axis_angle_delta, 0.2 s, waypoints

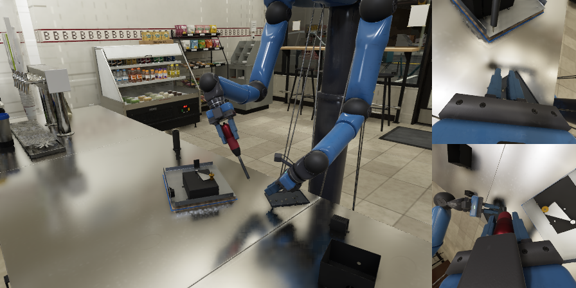R 554 -36 246, 3 53 -85, 57 -70 -42, 36. L 469 89 53, 13 -71 -69, -96 -27 10, 16. Base. Camera 1241 693 597, -61 -72 -35, -76 65 -3

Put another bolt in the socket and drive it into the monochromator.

right position: 3.8 -3.3 1.0; rotation: -0.48 -0.29 -0.83 10.3; gripper: 0.0
left position: -1.5 0.6 0.0; rotation: 0.82 0.12 -0.56 7.7; gripper: 1.0
base: 0.0 0.0 0.0
